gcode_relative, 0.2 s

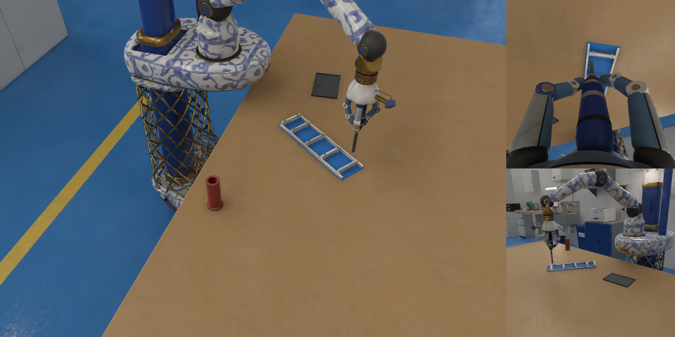R 591 -229 162, 0 0 -100, -85 -52 0, 20, tips 0 -17 146, 21 10 146, -10 9 145. Base. Camera 669 -1350 1056, -24 67 -71, 94 33 -1

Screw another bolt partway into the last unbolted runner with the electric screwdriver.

G91 G1 X3.7 Y-4.3 Z-5.4 A0.0 B0.0 C0.0 S19.2
